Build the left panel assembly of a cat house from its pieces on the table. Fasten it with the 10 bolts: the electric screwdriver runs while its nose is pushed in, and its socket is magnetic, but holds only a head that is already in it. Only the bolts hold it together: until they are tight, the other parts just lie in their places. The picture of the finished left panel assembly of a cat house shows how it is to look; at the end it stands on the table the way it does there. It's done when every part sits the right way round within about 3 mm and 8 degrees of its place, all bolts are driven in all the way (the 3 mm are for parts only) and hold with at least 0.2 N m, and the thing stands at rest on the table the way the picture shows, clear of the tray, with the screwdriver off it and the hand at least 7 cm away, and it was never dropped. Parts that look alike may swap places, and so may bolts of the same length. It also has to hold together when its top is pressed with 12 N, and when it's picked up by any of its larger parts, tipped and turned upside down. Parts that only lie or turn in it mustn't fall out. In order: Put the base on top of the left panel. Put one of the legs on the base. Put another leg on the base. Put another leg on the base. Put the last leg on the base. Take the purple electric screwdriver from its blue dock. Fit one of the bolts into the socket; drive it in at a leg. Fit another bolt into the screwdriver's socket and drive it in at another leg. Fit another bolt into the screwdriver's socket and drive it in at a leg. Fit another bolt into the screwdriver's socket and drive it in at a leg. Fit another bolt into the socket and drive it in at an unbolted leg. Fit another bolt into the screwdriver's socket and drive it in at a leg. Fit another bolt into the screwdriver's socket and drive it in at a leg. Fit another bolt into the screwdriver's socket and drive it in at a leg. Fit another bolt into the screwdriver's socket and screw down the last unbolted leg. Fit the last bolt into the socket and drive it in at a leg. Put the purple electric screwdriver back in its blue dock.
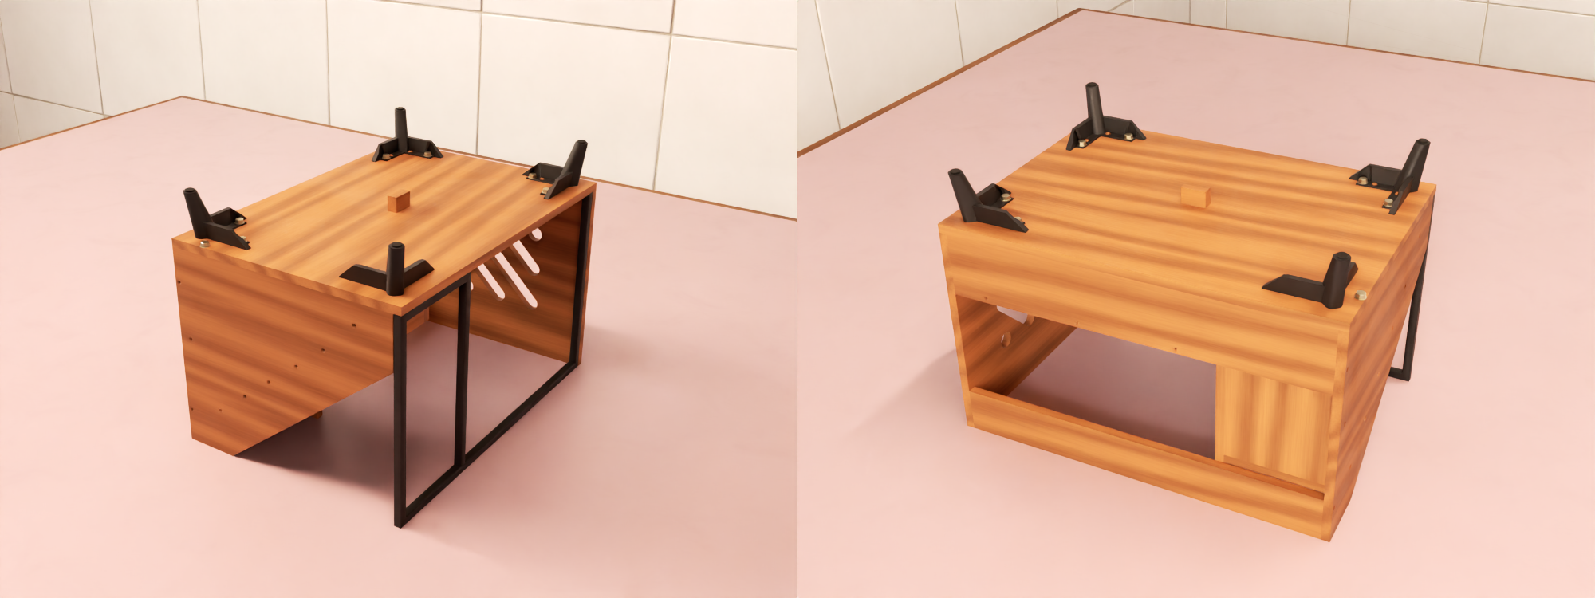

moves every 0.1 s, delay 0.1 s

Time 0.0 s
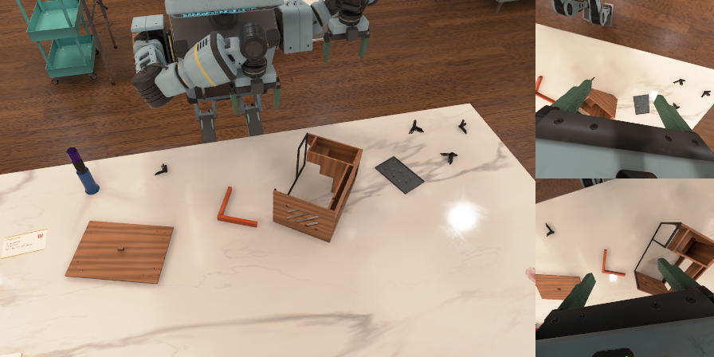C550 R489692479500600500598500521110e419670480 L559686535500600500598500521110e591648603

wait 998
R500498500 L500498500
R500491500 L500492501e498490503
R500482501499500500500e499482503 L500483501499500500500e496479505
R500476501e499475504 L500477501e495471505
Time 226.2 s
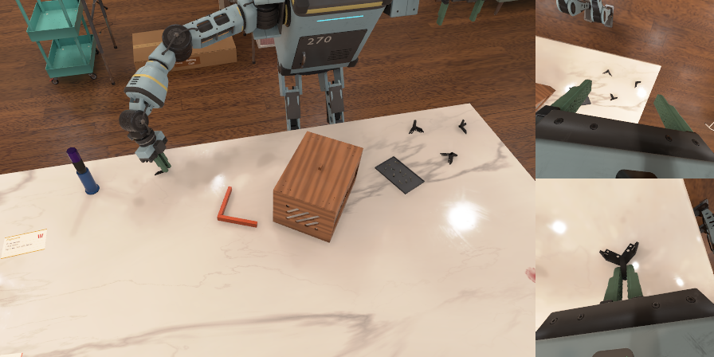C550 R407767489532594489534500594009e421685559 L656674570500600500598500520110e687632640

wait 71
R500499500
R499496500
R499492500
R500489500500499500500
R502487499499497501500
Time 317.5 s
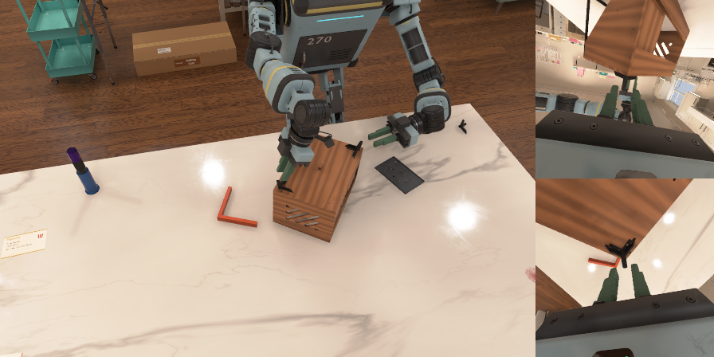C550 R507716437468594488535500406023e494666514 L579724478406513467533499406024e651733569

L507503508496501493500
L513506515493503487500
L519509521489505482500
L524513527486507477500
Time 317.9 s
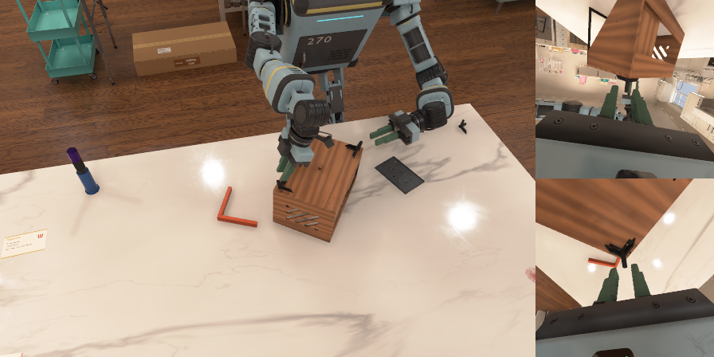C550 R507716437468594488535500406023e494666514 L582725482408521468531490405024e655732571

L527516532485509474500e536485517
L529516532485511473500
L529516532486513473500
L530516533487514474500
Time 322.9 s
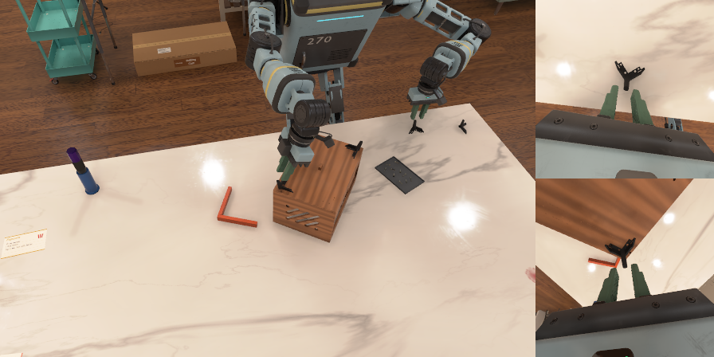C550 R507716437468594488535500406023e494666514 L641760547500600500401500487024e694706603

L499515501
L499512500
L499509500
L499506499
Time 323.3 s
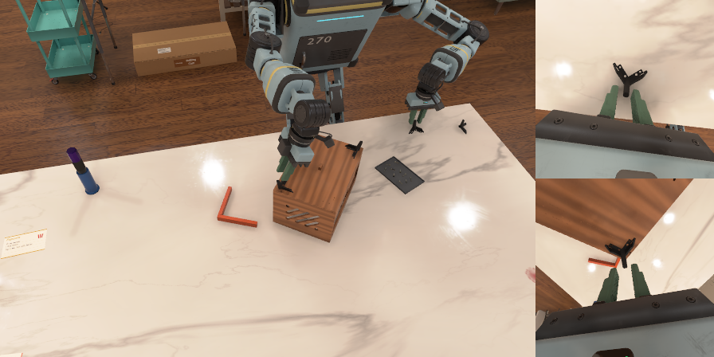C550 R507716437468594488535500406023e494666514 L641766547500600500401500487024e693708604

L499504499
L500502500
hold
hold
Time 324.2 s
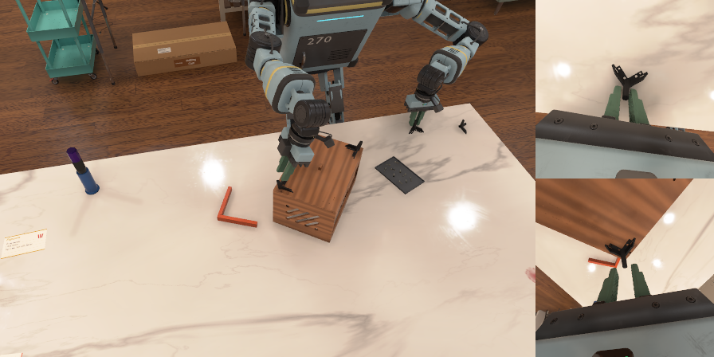C550 R507716437468594488535500406023e494666514 L641768547500600500401500487010e693709604

L500500500500500500496
hold
hold
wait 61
L500498500
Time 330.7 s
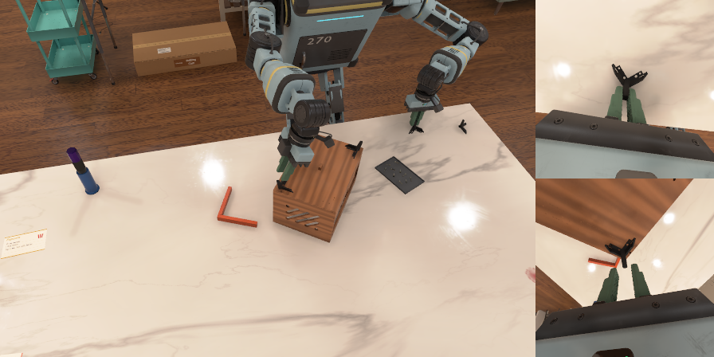C550 R507716437468594488535500406023e494666514 L641768547500600500401500487010e693709604

L499495500
L500490499
L500485499
L500476500
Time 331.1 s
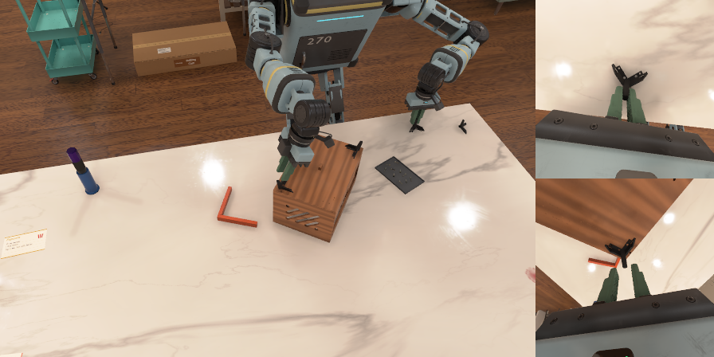C550 R507716437468594488535500406023e494666514 L641765546500600500401500487010e693708603

L500467501
L500461500
L500456499
L501454499e503483489
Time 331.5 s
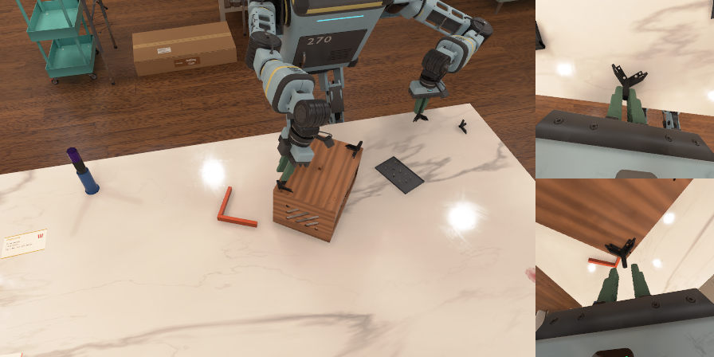C550 R507716437468594488535500406023e494666514 L641750546500600499401500487010e695704602

L501452500
L500453501e502478489
L499453501e503469489
L499457501501500500500e503466490
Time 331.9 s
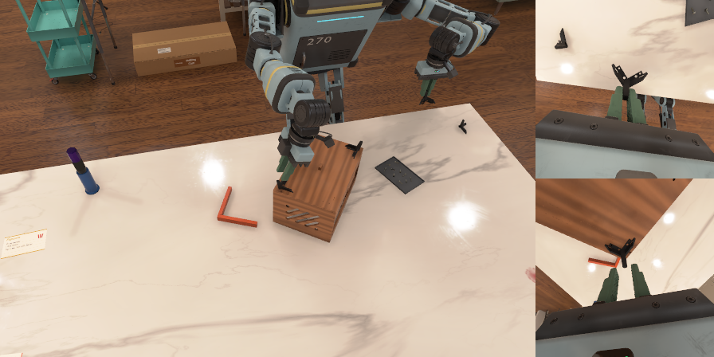C550 R507716437468594488535500406023e494666514 L641729547500600499401500487010e696696598

L499462500e502469492
L501470500e501475496
L502480500
L502489500
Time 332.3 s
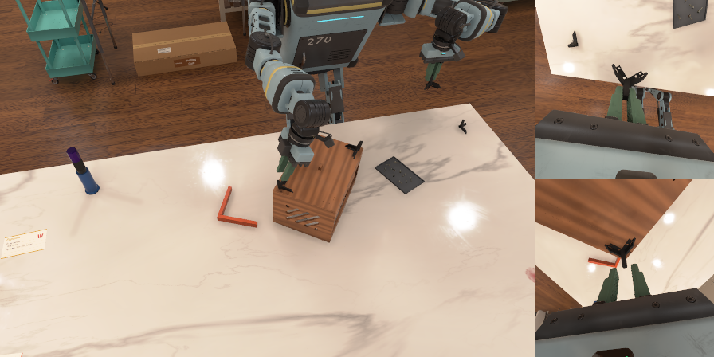C550 R507716437468594488535500406023e494666514 L641714547500600500401500487010e697683595

Le500495500
hold
hold
hold
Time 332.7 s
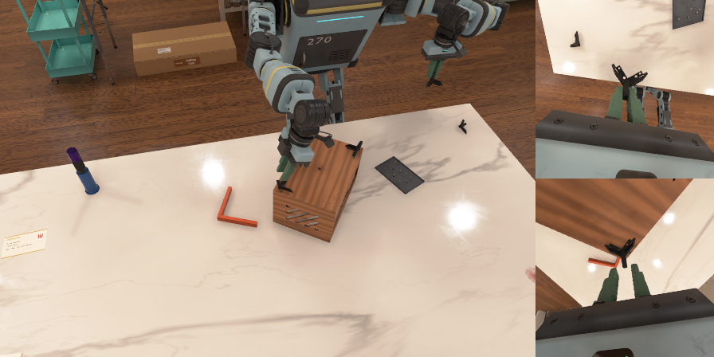C550 R507716437468594488535500406023e494666514 L641712547500600500401500487010e697680595

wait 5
B500498500
B500493500
B500487500
B500482500
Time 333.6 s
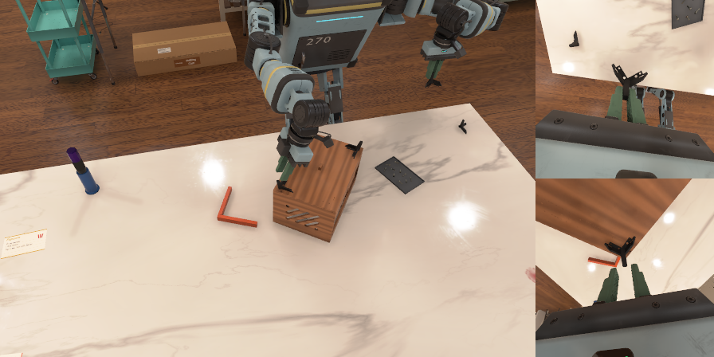C550 R505716436467594488535500406023e491666513 L639712546500600500401500487010e694680594

B500478500
B500474500
B500470501
B500467501
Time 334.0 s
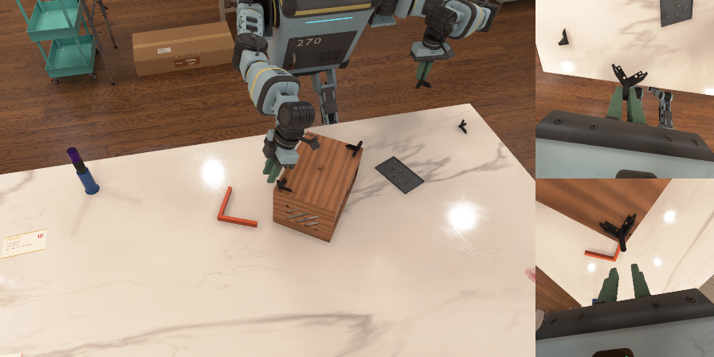C550 R494716434468594488535500406023e481666511 L628712544500600500401500487010e684680592

B500465500
B500464500
B500464501
B500464501
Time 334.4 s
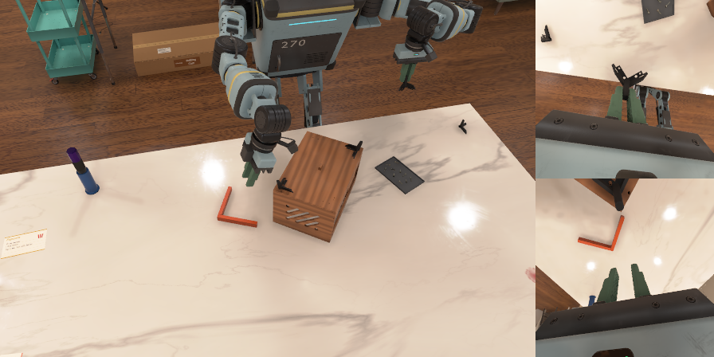C550 R479716431468594488535500406023e466666508 L613712541500600500401500487010e669680589

B500465500
B500466500
B500469500
B500473500
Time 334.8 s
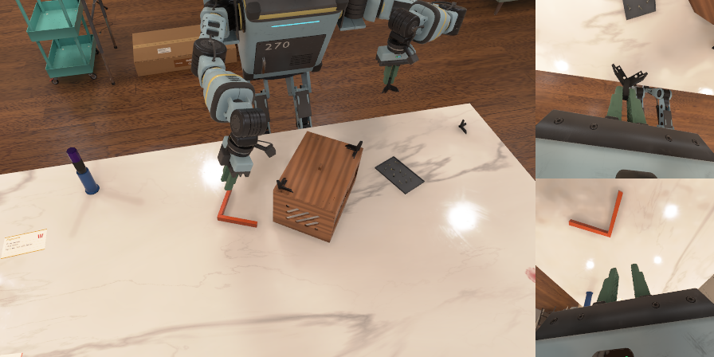C550 R465716428468594488535500406023e452666505 L598712538500600500401500487010e654680586

B500477500
B500481501
B500486501
B500491500
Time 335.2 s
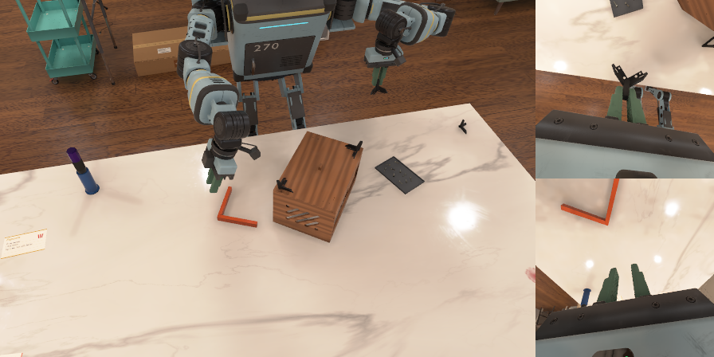C550 R457716426468594488535500406023e445666503 L591712537500600500401500487010e647680585

hold
hold
hold
hold
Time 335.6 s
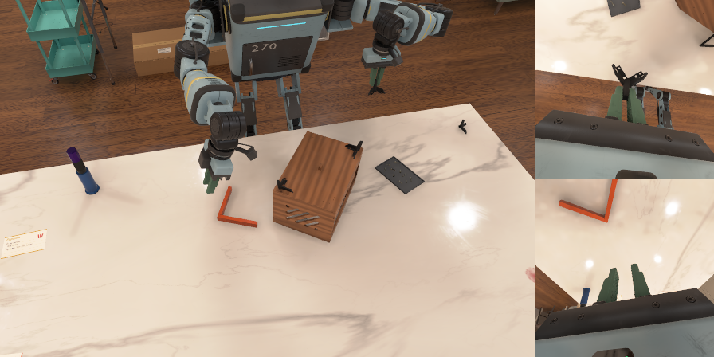C550 R456716426468594488535500406023e443666503 L590712537500600500401500487010e645680585

hold
hold
hold
hold
hold
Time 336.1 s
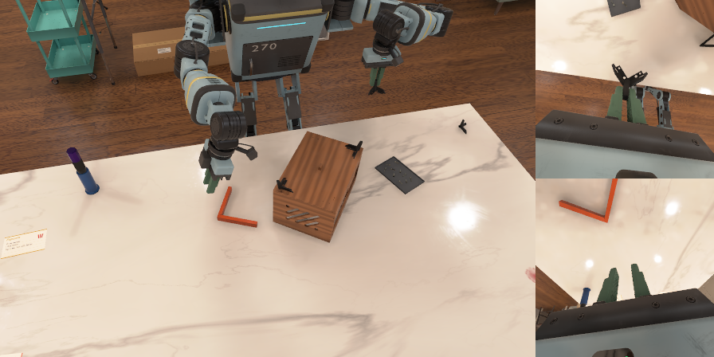C550 R456716426468594488535500406023e442666503 L589712536500600500401500487010e645680585

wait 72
R500498500 L498500499
R499495502 L493500495500499500500
R498491506500500499500 L485501490500498500500e494495483
R495489515501500497500 L476501484500498500500
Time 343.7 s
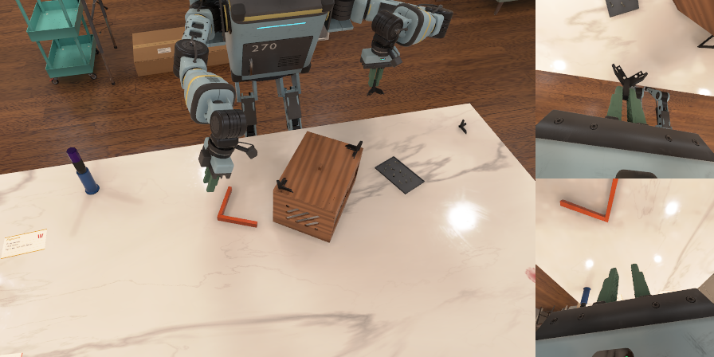C550 R456715426468594488535500406023e442665503 L588712535500600500401500486010e645681583

R492491526502500496500 L469501479500497500500e484493465
R488495536502500494500 L464502475500496500500e479489461
R487500543503500493500 L460502473499495500500
R486501549503500492500 L457502471499495501500
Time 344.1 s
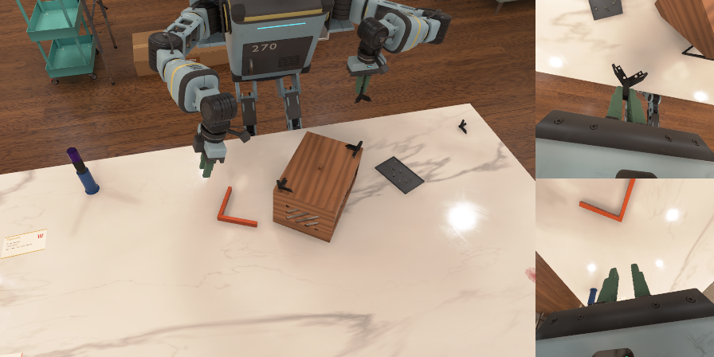C550 R452711439474596489535499407023e424661506 L574713525500600501402500481010e638677569

R486503553504500492500 L456504469500495501500e465499458
R485501556504500492500 L457504468500495500500
R485502556504500492500 L458502469499495500500
R485502556504500491500e455505533 L456502469499495501500
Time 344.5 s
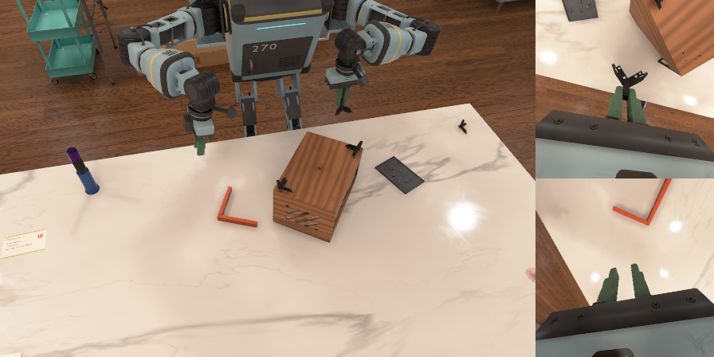C550 R445712464487599494536499407023e395662519 L553715510500600501404500472010e619676547

R486503553504501491500 L456502469499496501500e457497471
R487503547504501493500e466508531 L459503471500496500500
R489500538503500494500 L464503472499496500500
R491506528503500496500 L475513480500497501500
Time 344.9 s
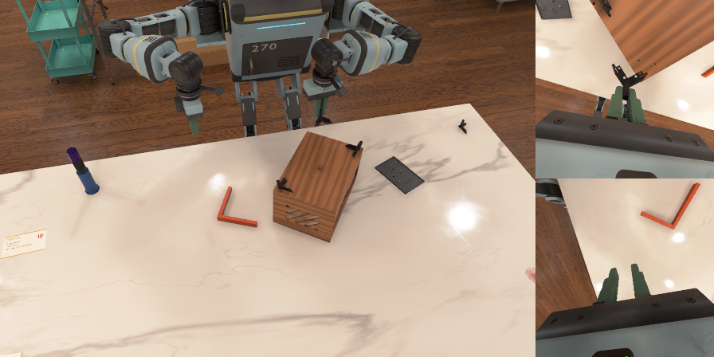C550 R439713482496600498535499406023e382663530 L537716499500600501406500467010e605675537

R495501517501500497500 L484511486499498501500
R498502509 L493514494
R499501502501500499500 L498512498
R500500500 L500509499
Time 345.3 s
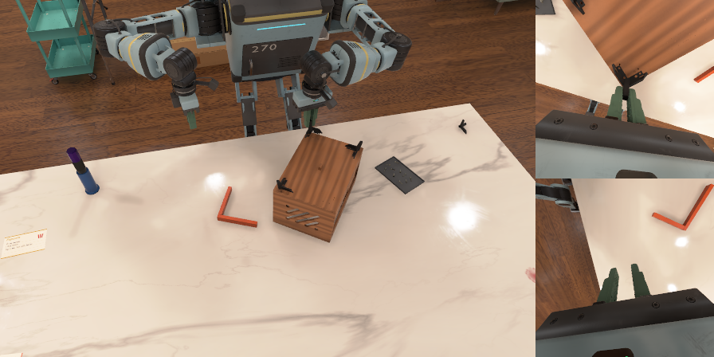C550 R437714489500600499535499406023e377667536 L531721494499600500407499464010e597678533

L500506500e501499501
hold
hold
hold
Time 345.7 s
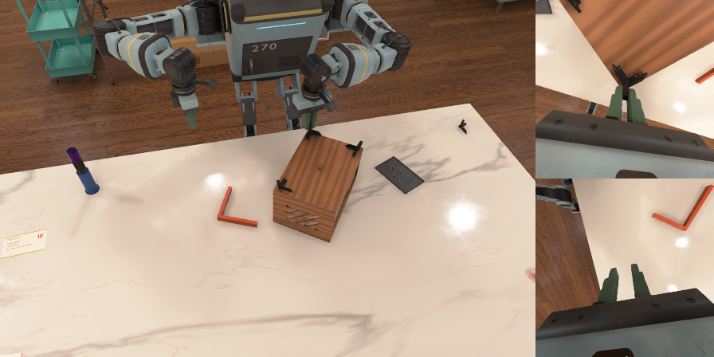C550 R437714489501600500535499406023e376666536 L531723494499600500406499465010e597678534

hold
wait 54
L500501500
L500503500
L500505500500499500500
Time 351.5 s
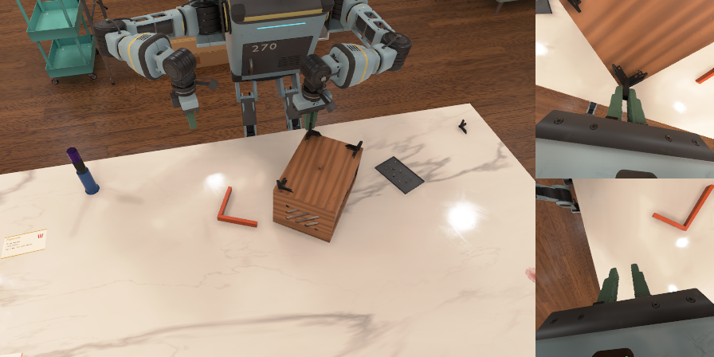C550 R437714489500600500535499406023e376666536 L531723494499600500406499465010e597679534

L500506500
L500506500
L500505500
L501504500
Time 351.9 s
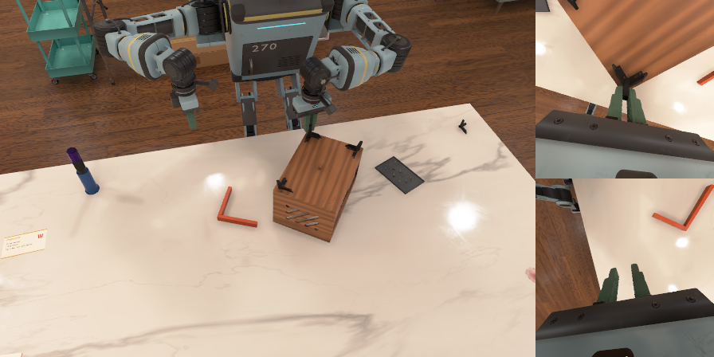C550 R437714489500600500535499406023e376666536 L531726494499600500407499464010e597680534

hold
L500502501
hold
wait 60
L500501500500500500515
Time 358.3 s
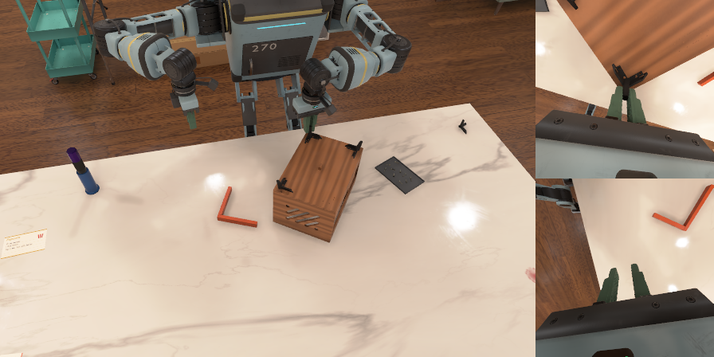C550 R437714489500600500535499406023e376666536 L531726494499600500407499464010e597681534

L500501500500500500513
hold
hold
hold
L500498501
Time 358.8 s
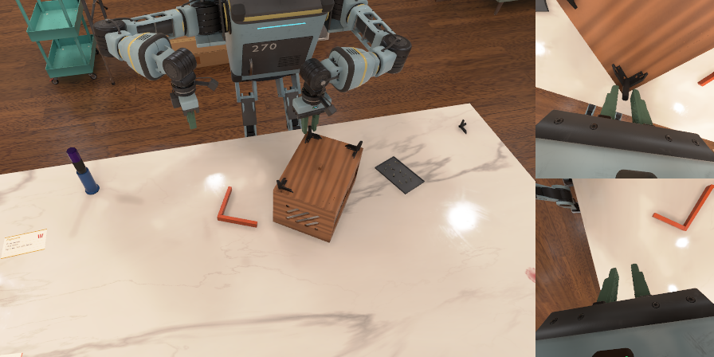C550 R437714489500600500535499406023e376666536 L531727494499600500407499464023e597681534

L501495501
L501489500
L500485500
L500482499
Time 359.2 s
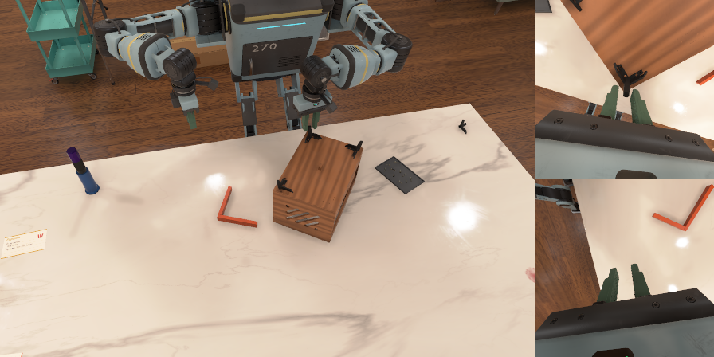C550 R437714489500600500535499406023e376666536 L531722494499600500407499464023e597679534

L500482499
L500485499
L500490500
hold
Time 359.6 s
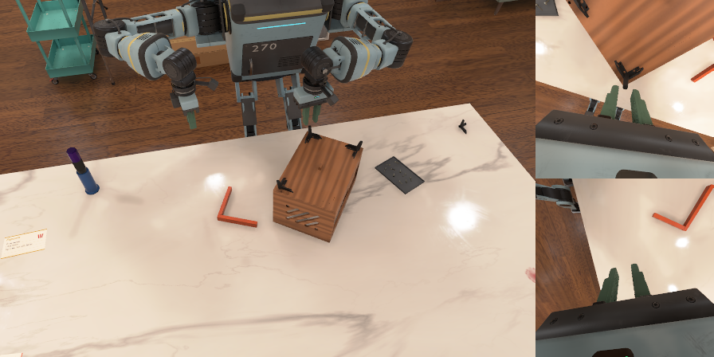C550 R437714489500600500535499406023e376666536 L531717494499600500407499464023e597676534

hold
L500500500
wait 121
L502500501500499500500
L507501503500498500500
L514503505500495500503
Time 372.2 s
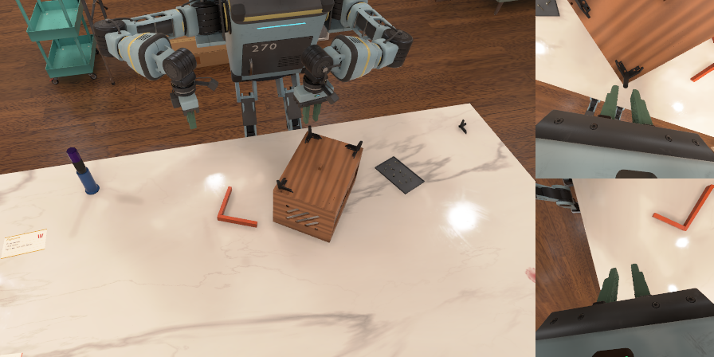C550 R437714489501600500535499406023e376666536 L532716494499600500407499463023e597675534

L524505508500492501500
L533507512500490502500
L540509514499488502500e540506523
L544511515499486502500
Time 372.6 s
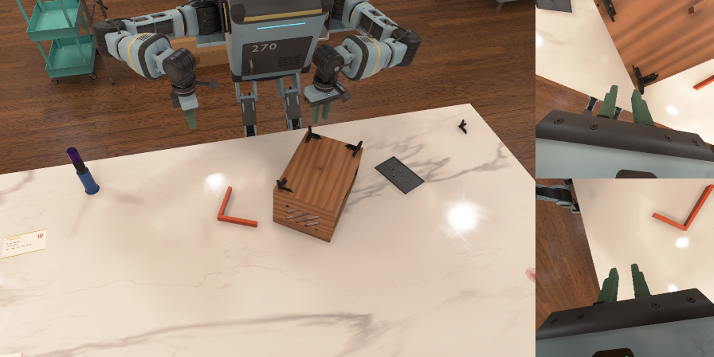C550 R437714489501600500535499406023e376666536 L541718498497600499411497454026e607678538

L545512515500485502500
L546512515500485502500
L547510514500486502500
L548509514500486502500e534503539
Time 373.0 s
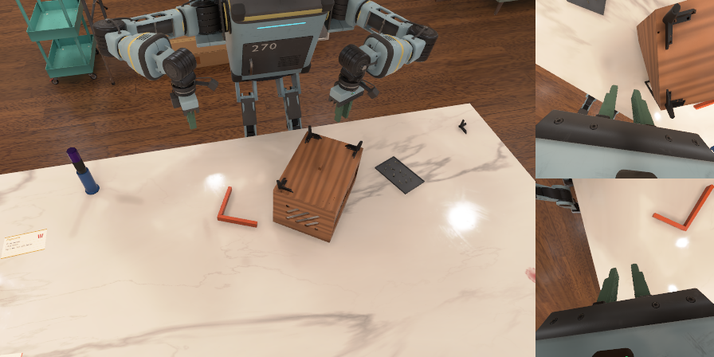C550 R437714489501600500535499406023e376666536 L561723504495600497424494436026e624681552

L548510514500485502500
L548511514500485503500
L548514515500486503500
L549513515500486502500
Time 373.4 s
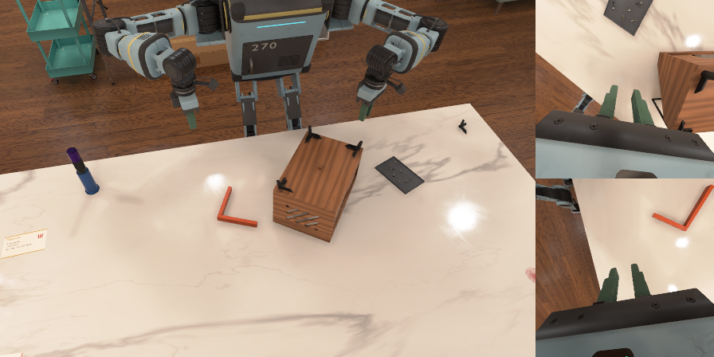C550 R437714489501600500535499406023e376666536 L581727511492600495440491421026e638683569

L549513516501486502500
L548513517501486503500
L547512517500485503500
L546511516500485503500
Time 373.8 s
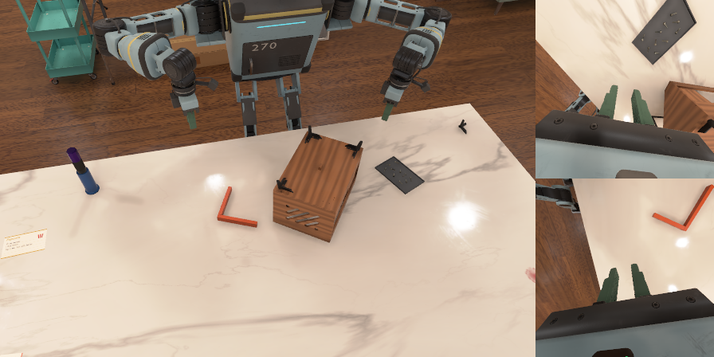C550 R437714489501600500535499406023e376666536 L605734519488599494461489409026e647684593

L547510516501486503500
L548510516501486503500
L546511517501486503500
L545511517501486503500
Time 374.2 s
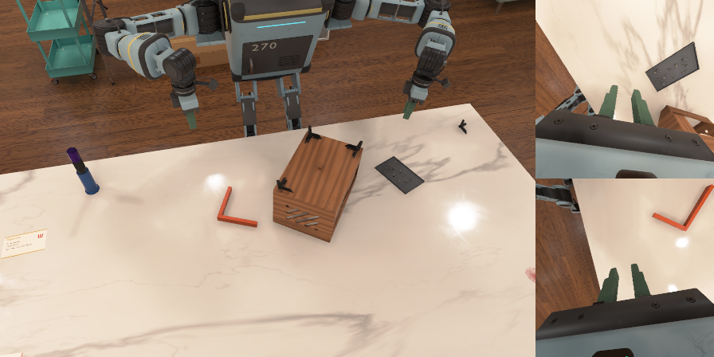C550 R437714489501600500535499406023e376666536 L625738526485599491482489402026e649681608

L545511515501486502500
L546511515501485503500
L548511516501485503500
L548510517501486503500
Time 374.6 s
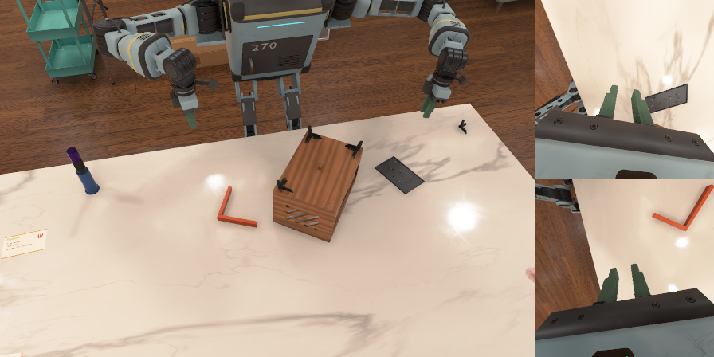C550 R437714489501600500535499406023e376666536 L645743533482598490504490401026e649679616

L547510517501486503500
L546510516502486503500
L547510515502486504500
L548510514502486504500
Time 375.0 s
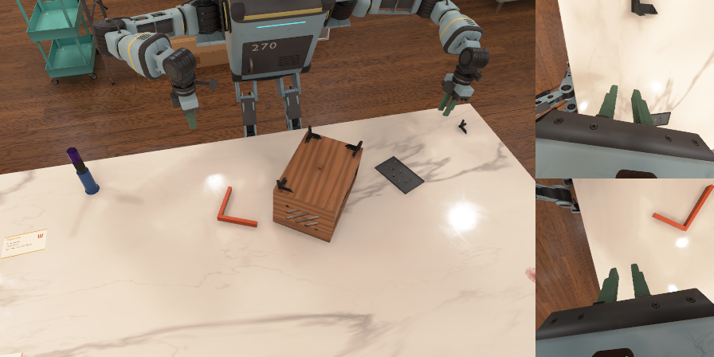C550 R437714489501600500535499406023e376666536 L665747540480597488525493404026e649679617

L548512514502486503500
L544513514502486503500
L541513513501487503500e500508481
L534515510501490502500
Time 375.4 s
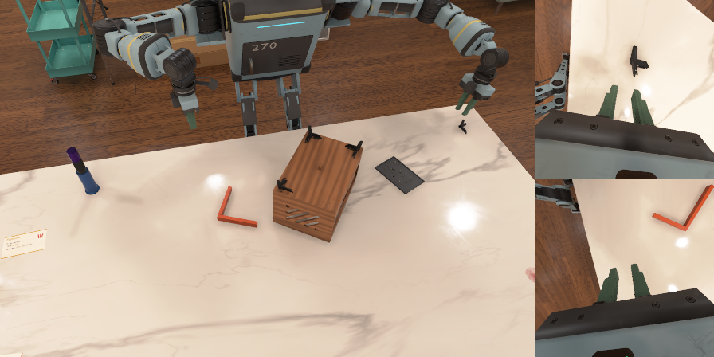C550 R437714489501600500535499406023e376666536 L683752546477596486543497410026e649682613

L523515506501493501500
L512516503501495501500
L505512500
L501508499
